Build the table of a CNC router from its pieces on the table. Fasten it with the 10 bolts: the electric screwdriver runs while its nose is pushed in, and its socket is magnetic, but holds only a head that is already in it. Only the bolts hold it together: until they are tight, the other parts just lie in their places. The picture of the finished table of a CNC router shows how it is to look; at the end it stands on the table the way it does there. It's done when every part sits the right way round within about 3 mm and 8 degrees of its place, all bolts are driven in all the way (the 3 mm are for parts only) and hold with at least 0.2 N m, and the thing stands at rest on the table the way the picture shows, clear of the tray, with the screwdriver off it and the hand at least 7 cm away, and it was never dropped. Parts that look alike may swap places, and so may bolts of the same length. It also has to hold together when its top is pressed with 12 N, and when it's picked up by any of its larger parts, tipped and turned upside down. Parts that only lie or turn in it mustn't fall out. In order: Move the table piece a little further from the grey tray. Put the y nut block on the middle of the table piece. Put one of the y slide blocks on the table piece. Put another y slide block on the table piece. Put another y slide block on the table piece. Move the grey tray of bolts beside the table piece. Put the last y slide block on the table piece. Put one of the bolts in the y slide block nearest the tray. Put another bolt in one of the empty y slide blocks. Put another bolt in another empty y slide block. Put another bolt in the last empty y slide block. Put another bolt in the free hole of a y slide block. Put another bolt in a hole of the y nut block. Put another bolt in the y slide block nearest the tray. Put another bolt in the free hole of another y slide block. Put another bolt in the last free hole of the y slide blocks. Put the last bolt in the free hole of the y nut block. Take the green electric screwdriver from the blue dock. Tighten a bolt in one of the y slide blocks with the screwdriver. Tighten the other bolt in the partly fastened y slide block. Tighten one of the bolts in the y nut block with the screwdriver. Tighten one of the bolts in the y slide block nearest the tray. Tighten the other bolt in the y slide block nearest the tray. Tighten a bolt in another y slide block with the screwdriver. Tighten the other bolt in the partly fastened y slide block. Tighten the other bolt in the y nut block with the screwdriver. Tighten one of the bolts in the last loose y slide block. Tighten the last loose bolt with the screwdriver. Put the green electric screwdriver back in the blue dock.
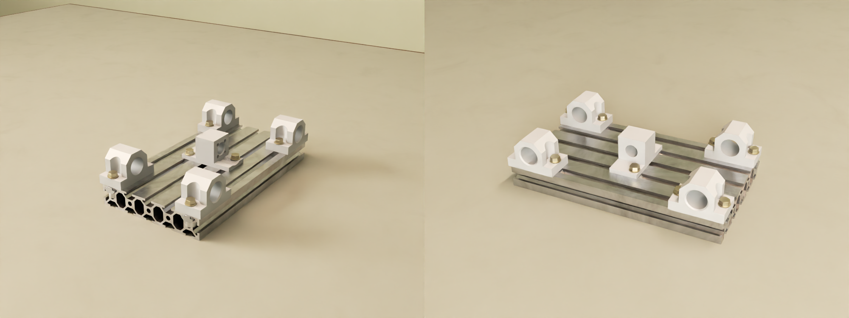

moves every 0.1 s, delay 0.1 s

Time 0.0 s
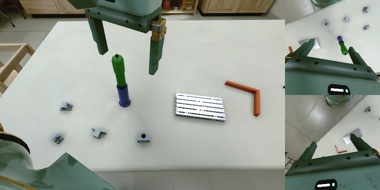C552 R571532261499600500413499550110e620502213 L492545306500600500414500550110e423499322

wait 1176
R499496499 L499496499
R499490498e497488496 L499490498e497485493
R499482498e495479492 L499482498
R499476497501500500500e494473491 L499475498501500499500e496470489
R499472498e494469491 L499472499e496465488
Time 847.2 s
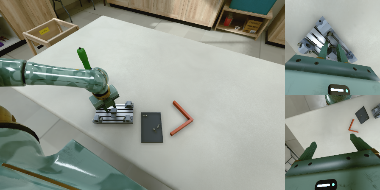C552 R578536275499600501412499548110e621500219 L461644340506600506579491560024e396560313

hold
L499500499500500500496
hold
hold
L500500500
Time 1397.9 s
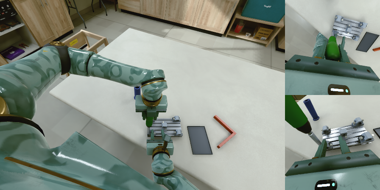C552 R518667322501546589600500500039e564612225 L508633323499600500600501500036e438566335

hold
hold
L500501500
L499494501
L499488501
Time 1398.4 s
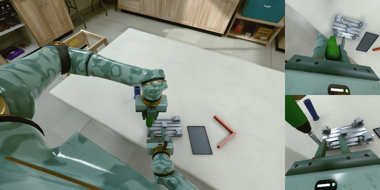C552 R518667322500546589600500500039e564612225 L508632323499600500600501500036e437566335

L499481501
L500476500
L500476499
L501476500
L501476500
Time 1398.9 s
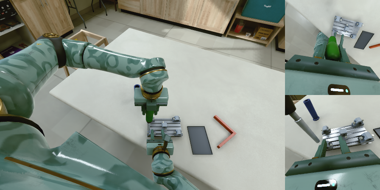C552 R518667322500546589600500500039e564612225 L508622323500600500600500500036e436561337

L506478500
L518486500
L529495501
L534498503
L534499505
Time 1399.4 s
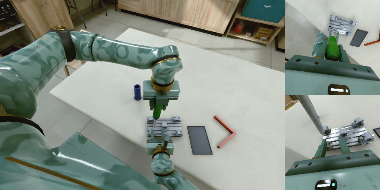C552 R519667322500546589600500499039e564612225 L519614324499600500600501500036e448557339

L534500504
L531505502
L520516501
L509524501
L501522501
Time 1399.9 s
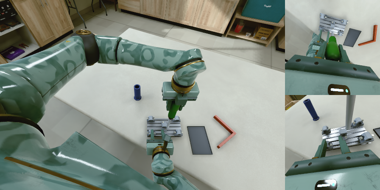C552 R518667322500546589600500499039e563612225 L531620325499600500600501500036e459559337

L500515500
L499507499
L500501499
hold
hold
hold
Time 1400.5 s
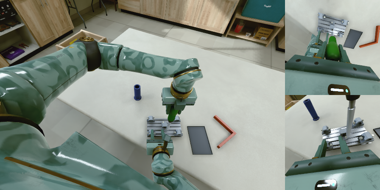C552 R518667322500546589600500500039e564612225 L532625325500600500600500500036e460563336

hold
hold
hold
hold
hold
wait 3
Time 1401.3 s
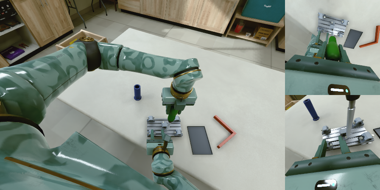C552 R518667322500546589600500500039e564612225 L532625325500600500600500500036e460563336

hold
hold
hold
hold
hold
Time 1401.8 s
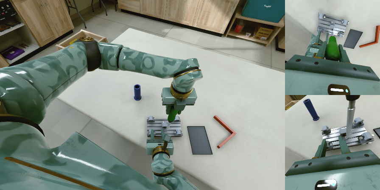C552 R518667322500546589600500500039e564612225 L532625325500600500600500500036e460563336

hold
hold
hold
hold
hold
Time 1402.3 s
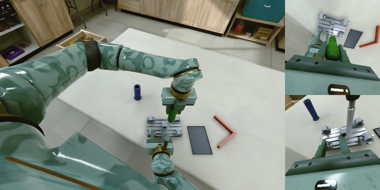C552 R518667322500546589600500500039e564612225 L532625325500600500600500500036e460563336

hold
hold
hold
hold
hold
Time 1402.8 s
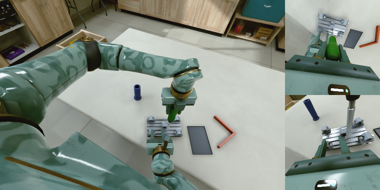C552 R518667322500546589600500500039e564612225 L532625325500600500600500500036e460563336

hold
hold
hold
hold
hold
hold
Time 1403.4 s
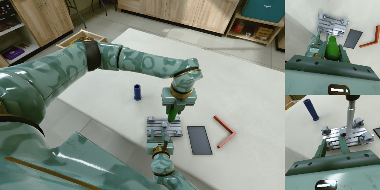C552 R518667322500546589600500500039e564612225 L532625325500600500600500500036e460563336

hold
hold
hold
hold
hold
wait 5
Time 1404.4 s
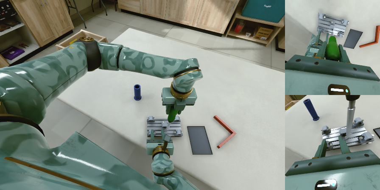C552 R518667322500546589600500500039e564612225 L532625325500600500600500500036e460563336

hold
hold
hold
hold
hold
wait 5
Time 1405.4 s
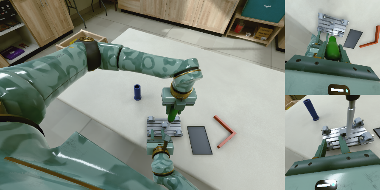C552 R518667322500546589600500500039e564612225 L532625325500600500600500500036e460563336

hold
hold
hold
hold
hold
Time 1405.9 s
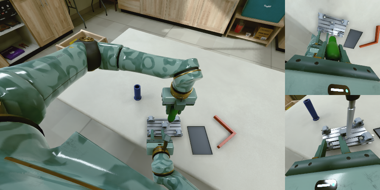C552 R518667322500546589600500500039e564612225 L532625325500600500600500500036e460563336

hold
hold
hold
hold
hold
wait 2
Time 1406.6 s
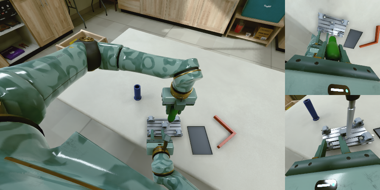C552 R518667322500546589600500500039e564612225 L532625325500600500600500500036e460563336

hold
hold
hold
hold
hold
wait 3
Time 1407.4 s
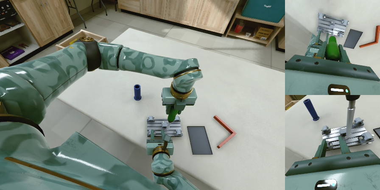C552 R518667322500546589600500500039e564612225 L532625325500600500600500500036e460563336

hold
hold
hold
hold
hold
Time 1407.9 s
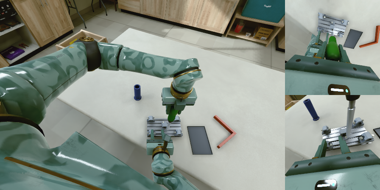C552 R518667322500546589600500500039e564612225 L532625325500600500600500500036e460563336

hold
hold
hold
hold
hold
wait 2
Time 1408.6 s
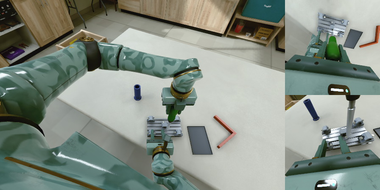C552 R518667322500546589600500500039e564612225 L532625325500600500600500500036e460563336

hold
hold
hold
hold
hold
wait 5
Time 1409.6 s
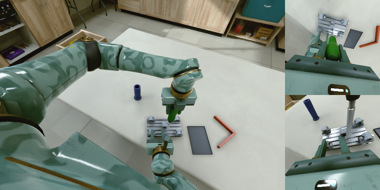C552 R518667322500546589600500500039e564612225 L532625325500600500600500500036e460563336

hold
hold
hold
hold
hold
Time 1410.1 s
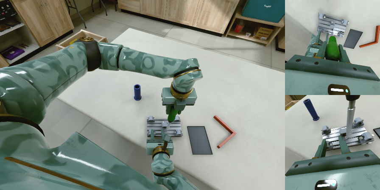C552 R518667322500546589600500500039e564612225 L532625325500600500600500500036e460563336

hold
hold
hold
hold
hold
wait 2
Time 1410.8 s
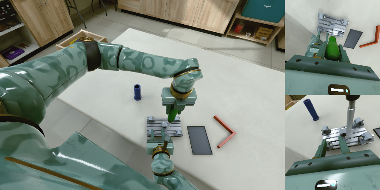C552 R518667322500546589600500500039e564612225 L532625325500600500600500500036e460563336

hold
hold
hold
hold
hold
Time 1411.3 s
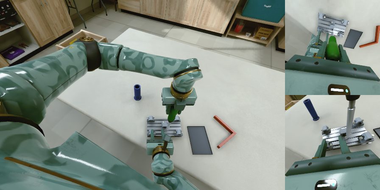C552 R518667322500546589600500500039e564612225 L532625325500600500600500500036e460563336

hold
hold
hold
hold
hold
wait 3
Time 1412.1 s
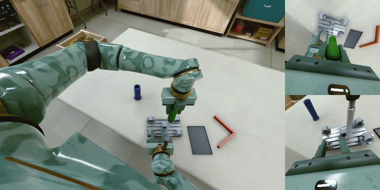C552 R518667322500546589600500500039e564612225 L532625325500600500600500500036e460563336

hold
hold
hold
hold
hold
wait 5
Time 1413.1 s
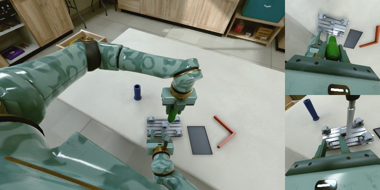C552 R518667322500546589600500500039e564612225 L532625325500600500600500500036e460563336

hold
hold
hold
hold
hold
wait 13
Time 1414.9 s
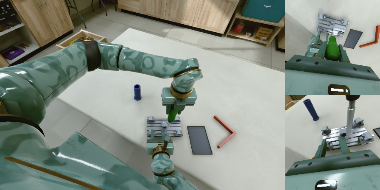C552 R518667322500546589600500500039e564612225 L532625325500600500600500500036e460563336

hold
hold
hold
hold
hold
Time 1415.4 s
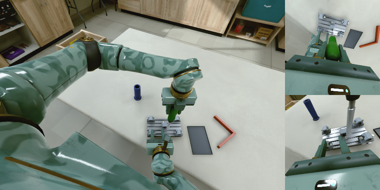C552 R518667322500546589600500500039e564612225 L532625325500600500600500500036e460563336

hold
hold
hold
hold
hold
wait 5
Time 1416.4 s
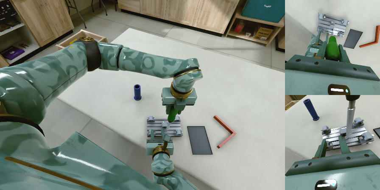C552 R518667322500546589600500500039e564612225 L532625325500600500600500500036e460563336

hold
hold
hold
hold
hold
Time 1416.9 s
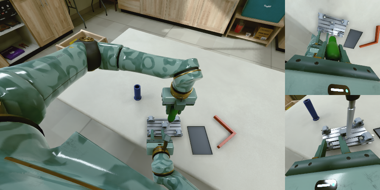C552 R518667322500546589600500500039e564612225 L532625325500600500600500500036e460563336

hold
hold
hold
hold
hold
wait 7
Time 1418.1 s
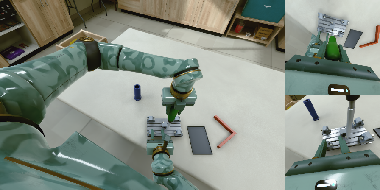C552 R518667322500546589600500500039e564612225 L532625325500600500600500500036e460563336

hold
hold
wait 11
L498501503
L497504506
L497506506
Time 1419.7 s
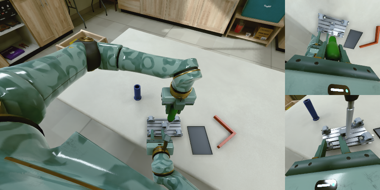C552 R518667322500546589600500500039e564612225 L531626326500600500600500500036e460563336

L498507504
L498507502
L499506501
L500503500
hold
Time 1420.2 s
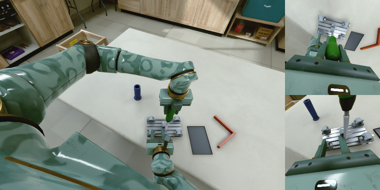C552 R518667322500546589600500500039e564612225 L530630328500600500600500500036e459565335

L500499500
hold
hold
hold
hold
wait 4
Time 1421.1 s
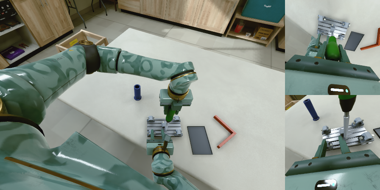C552 R518667322500546589600500500039e564612225 L530630328500600500600500500036e459566335

hold
hold
hold
hold
hold
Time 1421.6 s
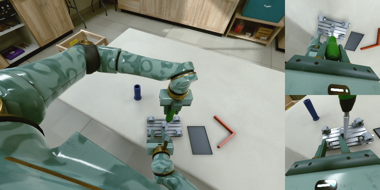C552 R518667322500546589600500500039e564612225 L530630328500600500600500500036e459566335

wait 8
L501500500
L501501500
L501501500
L501501500
hold
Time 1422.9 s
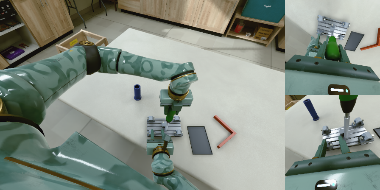C552 R518667322500546589600500500039e564612225 L531631328500600500600500500036e459566335

L501501499
hold
L500501499
hold
L499501500
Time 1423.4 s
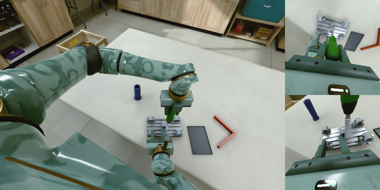C552 R518667322500546589600500500039e564612225 L531632327500600500600500500036e460566335

hold
hold
hold
L500502500
hold
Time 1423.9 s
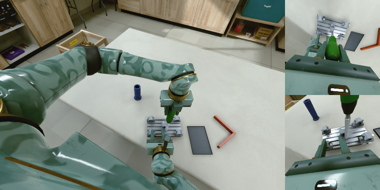C552 R518667322500546589600500500039e564612225 L531632328500600500600500500036e459566335

hold
L500501499
hold
L500502499
L500502500500500500500
